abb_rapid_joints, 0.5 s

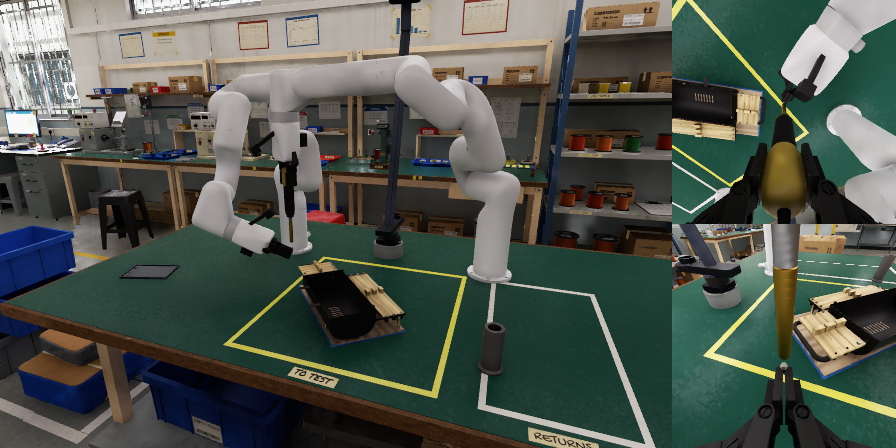R joints -18 8 -4 152 46 79 -165, 285 -244 85, -28 86 -42, 95 31 0, 2. L joints 39 29 43 72 -19 86 -141, 278 -219 310, 0 -1 -100, -64 -77 1, 34. Camera 1280 342 530, -88 -37 -30, -38 92 -2
T_ROB_R: MoveAbsJ [-17.7,8.4,-3.9,151.6,45.9,78.9,-164.6], vmax, fine, tool0;
T_ROB_R: g_MoveTo 1.9;
T_ROB_L: MoveAbsJ [38.6,28.8,43.1,72.1,-19.1,85.7,-140.8], vmax, fine, tool0;
T_ROB_L: g_MoveTo 34.5;

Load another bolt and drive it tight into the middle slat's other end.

T_ROB_R: g_MoveTo 0.0;
T_ROB_L: MoveAbsJ [37.6,28.3,43.2,75.3,-18.9,83.1,-140.6], vmax, fine, tool0;
T_ROB_L: g_MoveTo 0.0;
